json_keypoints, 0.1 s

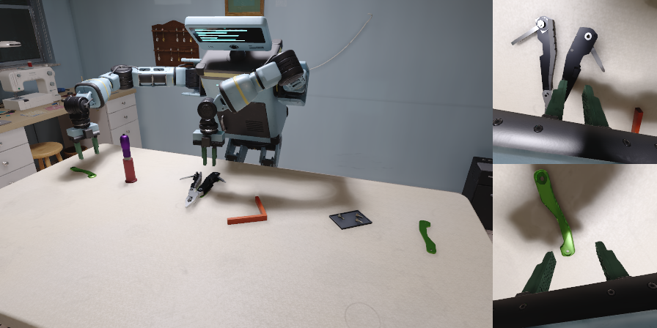R 548 -518 89, 0 3 -100, -96 28 1, 60. L 504 26 109, 3 -1 -100, -18 98 -2, 24. Base. Camera 1523 535 601, -86 -30 -40, -33 94 0
{"right": {"points": [548.7, -521.9, 208.5, 587.0, -529.0, 88.1, 509.8, -506.5, 89.1]}, "left": {"points": [500.6, 27.8, 229.3, 500.2, 48.2, 109.0, 508.1, 4.7, 109.7]}, "base": [0.0, 0.0, 0.000]}

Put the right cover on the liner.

{"right": {"points": [560.0, -527.9, 188.3, 598.8, -539.9, 68.4, 522.2, -515.5, 68.1]}, "left": {"points": [500.9, 27.7, 228.8, 500.4, 48.0, 108.5, 508.2, 4.5, 109.2]}, "base": [0.0, 0.1, 0.000]}
